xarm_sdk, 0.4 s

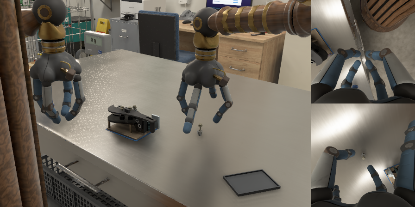R 550 -377 70, 0 0 -100, 26 97 0, 60, tips 0 -46 179, 144 0 159, 0 34 180, -146 0 157. L 404 16 108, 0 0 -100, -100 3 0, 29, tips 0 24 179, 24 0 179, 0 -24 179, -23 1 179. Base. Camera -404 -375 488, 92 14 -37, 15 -99 1
right.set_servo_cartesian([550.2, -377.1, 70.4, -179.9, -0.1, 165.2])
right.set_gripper_position(260)
right.move_thumb(0.0, -45.9, 179.1)
right.move_index(144.3, 0.1, 159.2)
right.move_middle(0.3, 33.6, 179.5)
right.move_ring(-145.7, 0.1, 157.5)
left.set_servo_cartesian([404.2, 15.6, 108.1, 179.9, 0.1, -91.6])
left.set_gripper_position(124)
left.move_thumb(0.0, 24.1, 179.1)
left.move_index(23.9, 0.4, 178.6)
left.move_middle(0.0, -24.1, 178.9)
left.move_ring(-23.4, 0.5, 179.0)
base.move(0.0, 0.0, 0.0)

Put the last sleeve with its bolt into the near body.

right.set_servo_cartesian([550.8, -376.0, 66.3, -179.9, 0.0, 165.3])
right.set_gripper_position(138)
right.move_thumb(0.0, -24.5, 179.2)
right.move_index(146.3, 0.2, 157.8)
right.move_middle(0.3, 24.9, 178.7)
right.move_ring(-145.8, 0.1, 157.3)
left.set_servo_cartesian([404.0, 15.5, 108.2, 179.9, 0.1, -91.6])
left.set_gripper_position(123)
left.move_thumb(0.0, 24.0, 179.2)
left.move_index(24.3, 0.3, 178.8)
left.move_middle(0.0, -23.9, 179.2)
left.move_ring(-23.8, 0.4, 179.2)
base.move(0.0, -0.1, 0.0)
